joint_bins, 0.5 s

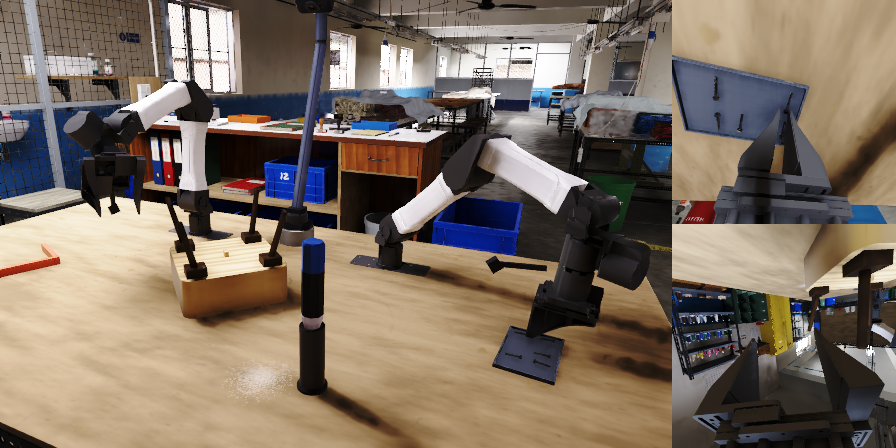R joints -3 -7 117 22 38 -41, 431 -202 937, 49 77 -41, -86 50 -9, 74. L joints -59 49 60 76 88 24, 292 641 779, -1 -8 -100, -99 11 0, 11. Camera 1135 604 1220, -88 -37 -30, -39 92 2

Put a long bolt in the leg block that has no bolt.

128 128 128 128 128 128 253 128 126 134 123 128 128 0
